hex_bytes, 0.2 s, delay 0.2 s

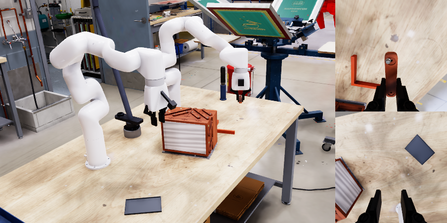R -79 587 1321, 0 100 0, -73 0 -69, 34. L 372 744 1902, -1 100 -6, 99 0 -15, 16. Camera 907, -3 39 92, 100 7 0

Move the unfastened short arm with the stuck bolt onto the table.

8008008008008008009E395D81C9CB7F47F5779FFF
